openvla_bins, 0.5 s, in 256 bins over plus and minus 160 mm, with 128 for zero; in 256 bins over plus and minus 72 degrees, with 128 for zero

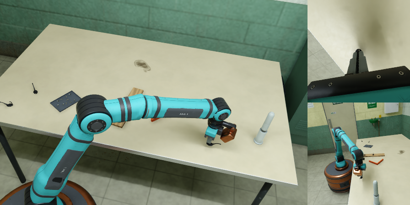R 275 186 1449, -5 70 71, 42 -63 65, 4. Base. Camera 1199, 5 -71 -71

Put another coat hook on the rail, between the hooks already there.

50 93 144 128 127 126 12 128 128 128
